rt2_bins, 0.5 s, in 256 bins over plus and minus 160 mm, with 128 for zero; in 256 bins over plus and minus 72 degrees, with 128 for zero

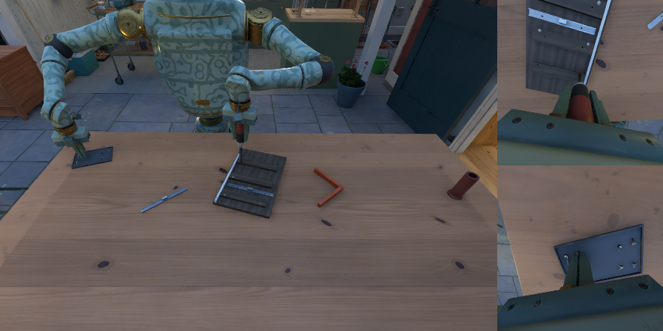R 361 -486 15, 0 0 -100, -31 95 0, 2. L 405 173 152, 0 0 -100, -27 -96 0, 32. Base. Camera 1119 200 690, -72 0 -69, -1 100 1

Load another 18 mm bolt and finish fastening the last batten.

0 129 130 152 129 127 131 255 128 128 128 128 128 128 205 128 128 128
